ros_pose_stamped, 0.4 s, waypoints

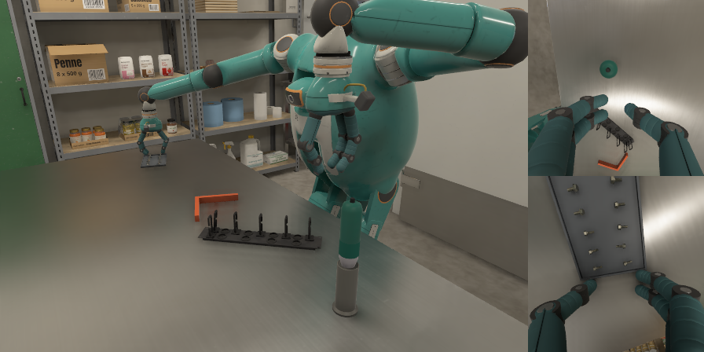R 433 -682 779, -1 -1 -100, 89 -45 0, 53, tips 0 -36 145, 12 35 146, -12 34 147. L 424 433 1042, 0 0 -100, 100 0 0, 22, tips 0 20 145, 12 -19 147, -12 -18 146. Base. Camera 835 909 1259, -48 -80 -36, -86 52 -2
right_pose: {position: {x: 0.4331, y: -0.6825, z: 0.7788}, orientation: {x: 0.851, y: 0.526, z: -0.006, w: 0.002}}
right_gripper: {position: 0.0532}
right_thumb: {thumb_x: 0.0000, thumb_y: -0.0356, thumb_z: 0.1454}
right_index: {index_x: 0.0115, index_y: 0.0350, index_z: 0.1463}
right_middle: {middle_x: -0.0115, middle_y: 0.0344, middle_z: 0.1467}
left_pose: {position: {x: 0.4239, y: 0.4326, z: 1.0415}, orientation: {x: 0.707, y: 0.707, z: 0.001, w: 0.001}}
left_gripper: {position: 0.0218}
left_thumb: {thumb_x: 0.0000, thumb_y: 0.0203, thumb_z: 0.1450}
left_index: {index_x: 0.0115, index_y: -0.0188, index_z: 0.1466}
left_middle: {middle_x: -0.0115, middle_y: -0.0184, middle_z: 0.1462}
base: {forward: 0.0000, left: 0.0000, turn_left: 0.000}

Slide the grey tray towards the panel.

right_pose: {position: {x: 0.4648, y: -0.6324, z: 0.7768}, orientation: {x: 0.774, y: 0.633, z: -0.002, w: -0.004}}
right_gripper: {position: 0.0531}
right_thumb: {thumb_x: 0.0000, thumb_y: -0.0352, thumb_z: 0.1454}
right_index: {index_x: 0.0115, index_y: 0.0342, index_z: 0.1465}
right_middle: {middle_x: -0.0115, middle_y: 0.0341, middle_z: 0.1468}
left_pose: {position: {x: 0.4241, y: 0.4328, z: 1.0409}, orientation: {x: 0.706, y: 0.708, z: 0.001, w: -0.003}}
left_gripper: {position: 0.0220}
left_thumb: {thumb_x: 0.0000, thumb_y: 0.0195, thumb_z: 0.1450}
left_index: {index_x: 0.0115, index_y: -0.0186, index_z: 0.1465}
left_middle: {middle_x: -0.0115, middle_y: -0.0185, middle_z: 0.1462}
